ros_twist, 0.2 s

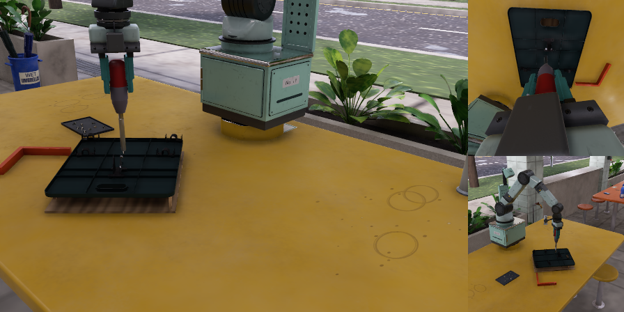R 490 43 230, -1 0 -100, 84 -54 0, 35. Camera 1030 854 479, -69 -61 -39, -67 74 2

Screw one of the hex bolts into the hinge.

twist: {linear: {x: 0.011, y: 0.037, z: -0.024}, angular: {x: -0.01, y: -0.04, z: 0.00}}
gripper: {position: 0.025}
